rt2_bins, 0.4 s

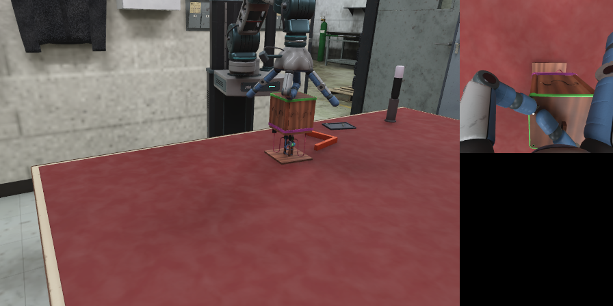R 702 -57 944, 0 0 -100, -80 60 0, 7, tips 0 -13 127, 124 0 138, 0 13 127, -124 0 138. Base. Camera 1627 -490 1169, -90 25 -36, 26 97 2

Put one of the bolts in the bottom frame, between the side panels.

0 128 128 128 128 128 128 255 128 131 127 128 128 129 128 124 127 128 128 128 128 128 128
